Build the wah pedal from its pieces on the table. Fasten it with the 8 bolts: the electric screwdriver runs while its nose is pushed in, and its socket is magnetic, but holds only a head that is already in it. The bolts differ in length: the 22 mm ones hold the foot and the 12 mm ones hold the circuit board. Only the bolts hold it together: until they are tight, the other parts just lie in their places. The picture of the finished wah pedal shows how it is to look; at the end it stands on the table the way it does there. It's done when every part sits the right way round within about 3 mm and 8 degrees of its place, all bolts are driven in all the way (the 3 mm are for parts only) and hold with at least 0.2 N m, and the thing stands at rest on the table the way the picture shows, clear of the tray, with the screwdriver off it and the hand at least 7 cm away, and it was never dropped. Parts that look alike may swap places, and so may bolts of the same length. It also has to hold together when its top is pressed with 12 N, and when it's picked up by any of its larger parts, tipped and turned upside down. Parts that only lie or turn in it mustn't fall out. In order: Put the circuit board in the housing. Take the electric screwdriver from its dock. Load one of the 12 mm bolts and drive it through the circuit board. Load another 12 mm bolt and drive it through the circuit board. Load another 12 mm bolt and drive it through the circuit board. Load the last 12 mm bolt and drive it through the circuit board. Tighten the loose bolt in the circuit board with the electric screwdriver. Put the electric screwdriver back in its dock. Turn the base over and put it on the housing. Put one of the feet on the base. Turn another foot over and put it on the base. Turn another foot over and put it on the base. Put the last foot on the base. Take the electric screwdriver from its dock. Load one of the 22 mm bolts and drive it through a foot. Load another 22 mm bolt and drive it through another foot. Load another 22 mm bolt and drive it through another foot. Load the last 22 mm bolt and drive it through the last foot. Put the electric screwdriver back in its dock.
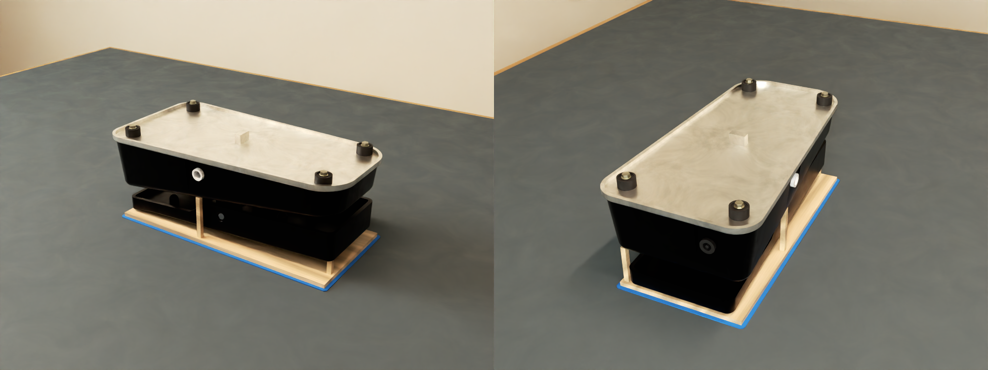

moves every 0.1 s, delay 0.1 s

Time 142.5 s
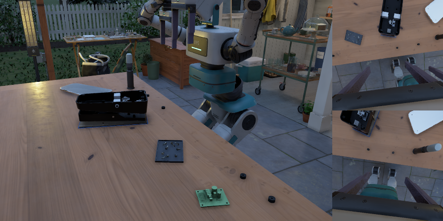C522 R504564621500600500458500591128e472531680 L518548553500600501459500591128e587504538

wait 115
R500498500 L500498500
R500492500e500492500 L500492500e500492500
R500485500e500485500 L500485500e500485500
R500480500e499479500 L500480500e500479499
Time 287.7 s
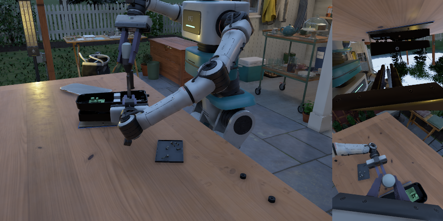C522 R463560503481587454408500538037e466506608 L464595508487499599401499487018e537560460

hold
R500497499 L501501499
R500496499 L501500497
R500495500 L501500493
R499494501 L501501490500500499500
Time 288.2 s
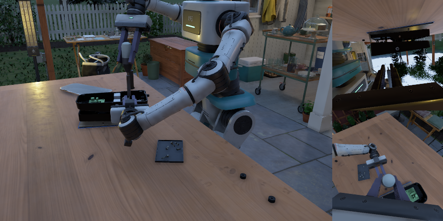C522 R463559502481587454408500538037e466506608 L464595507487499599401499487018e537560460

R495494503500502499500 L502503488499499496500
R491495506499503498500 L502504487497497492500
R484496510499505498500 L503505486495496487500
R477498513499507498500 L504505486493495483500
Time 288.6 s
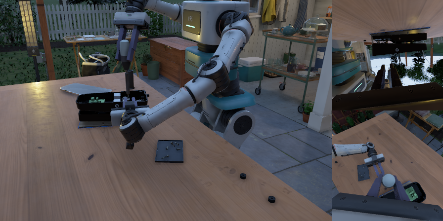C522 R461557504481587454408501540037e466505610 L465596502485502599401505485018e538560460

R470500518500508498500 L505506486492494480500
R465503524500509497500 L507508487491493477500
R462504528500509498500 L508509489490493475500
R461505529500509499500 L509509489490493475500e514477489
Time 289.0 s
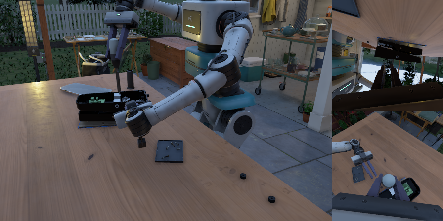C522 R448557511479587456414505551037e463507616 L467599496480519596409532474018e545553454

R461505529500509500500 L510508489489493476500
R460505531500509501500 L512508488489493475500
R461506532501509502500 L514508488489492475500
R464508531501509502500 L515509488489492476500
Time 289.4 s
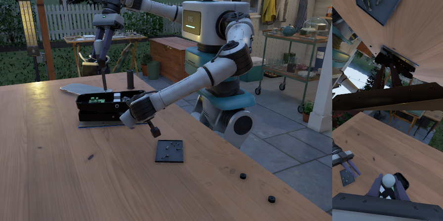C522 R429560526473587459423505563037e459510629 L472603491482545588433560456018e552542449

R469510527501508502500 L516509487488493476500
R473512523501507503500 L518509486488493475500
R479515517501506503500 L519509487488492476500
R486516511501504502500e499504506 L519509487488492476500
